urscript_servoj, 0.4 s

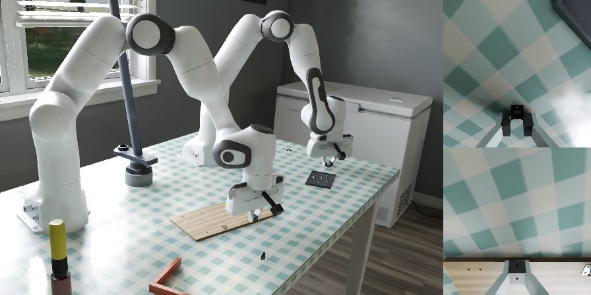R joints 49 35 -8 121 13 26 48, 490 7 25, -2 1 -100, -30 -96 0, 0. L joints -31 29 -5 135 8 16 98, 454 663 14, 0 0 -100, -62 -79 0, 15. Camera 1085 -1031 635, -55 78 -31, 81 59 5
servoj([0.8566, 0.6048, -0.1342, 2.1150, 0.2198, 0.4451, 0.8439]) # right
rq_move(255) # right
servoj([-0.5386, 0.5135, -0.0904, 2.3583, 0.1459, 0.2770, 1.7184]) # left
rq_move(208) # left

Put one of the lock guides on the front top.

rq_move(207) # right
servoj([-0.5386, 0.5151, -0.0903, 2.3579, 0.1460, 0.2759, 1.7185]) # left
rq_move(223) # left
